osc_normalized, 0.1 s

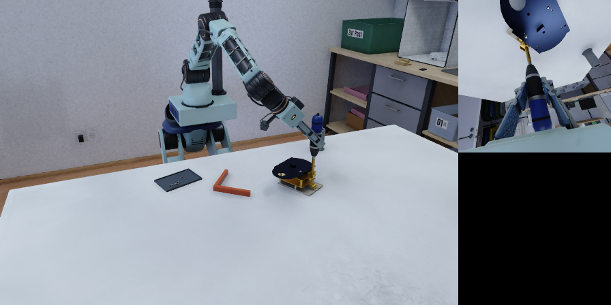R 656 218 187, 5 71 -70, -100 8 1, 34. Base. Camera 1581 -430 663, -85 32 -43, 35 93 -1

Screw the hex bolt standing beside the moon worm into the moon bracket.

[0.000, 0.000, 0.000, 0.000, 0.000, 0.000, 0.70, 0.000, 0.000, 0.000]
